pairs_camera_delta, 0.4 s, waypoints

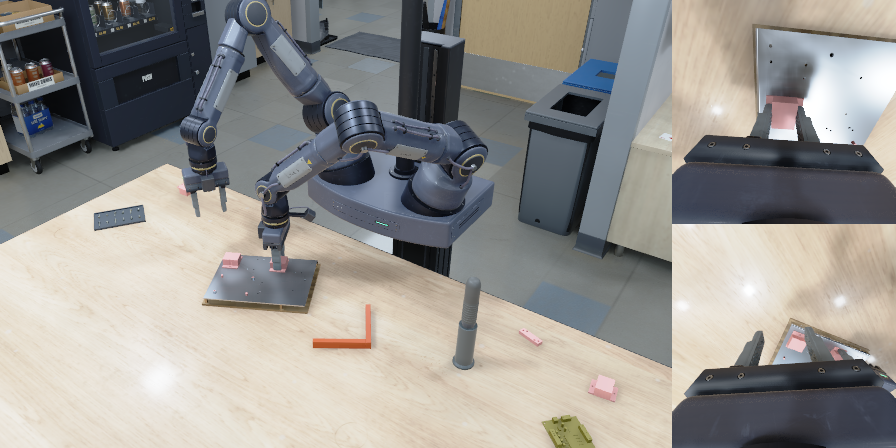R -330 -40 1644, 2 84 55, 94 -20 27, 58. L -149 97 1631, 1 84 55, -14 54 -83, 32. Base. Camera 1007, -2 -84 -54

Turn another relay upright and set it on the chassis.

R: position x=+0 y=+0 z=+0 | L: position x=+0 y=+1 z=+1 rotation rx=+0.0 ry=+0.0 rz=-0.2 grip=+15 | base forward=+0 left=+0 turn_left=+0.0
